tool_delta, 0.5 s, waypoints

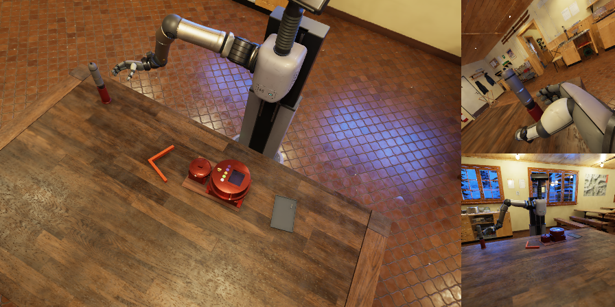R -411 1025 1020, -47 14 -87, -88 2 48, 70, tips 13 -2 104, 18 80 106, 3 81 105, -10 80 102. Base. Camera 1168, 9 85 52, 100 -10 0

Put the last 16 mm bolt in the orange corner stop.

R498491496500500500500t500500500i500500500m500500500r500500500 B500500501
